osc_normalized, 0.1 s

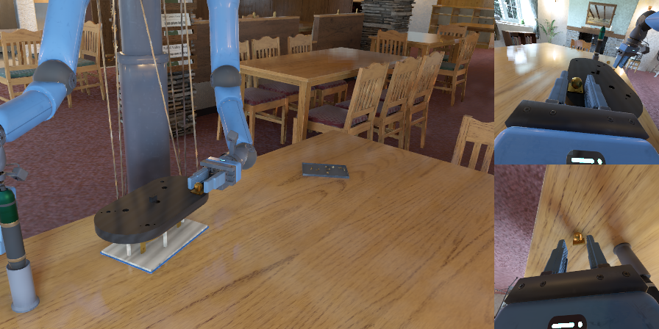R 565 -488 59, 16 -10 -98, 52 85 0, 38. L 563 -38 119, 60 -80 2, -80 -60 -3, 34. Base. Camera 1478 -372 573, -83 41 -38, 43 90 3

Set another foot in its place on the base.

[0.001, 0.000, -0.027, 0.000, 0.000, 0.000, 0.19, -0.016, 0.018, 0.005, 0.008, 0.012, 0.014, 0.28, 0.000, 0.000, 0.000]
